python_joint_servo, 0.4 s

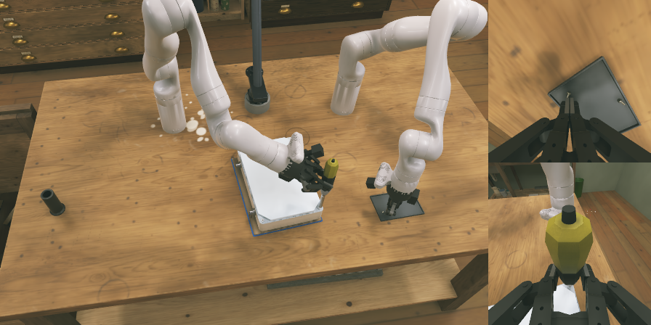R joints 16 37 -10 100 -81 39 -56, 533 95 216, 14 81 -57, 99 -17 0, 32. L joints -16 48 -26 97 32 41 97, 555 334 32, 2 3 -100, -83 55 0, 0. Camera 1148 -214 1131, -61 8 -79, 14 99 0
right.servo_j([0.274, 0.651, -0.170, 1.753, -1.409, 0.684, -0.982])
right.gripper.move(0.032)
left.servo_j([-0.271, 0.830, -0.446, 1.694, 0.551, 0.724, 1.690])
left.gripper.move(0.000)

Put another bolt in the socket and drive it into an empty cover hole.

right.servo_j([0.267, 0.663, -0.177, 1.762, -1.431, 0.680, -0.948])
right.gripper.move(0.000)
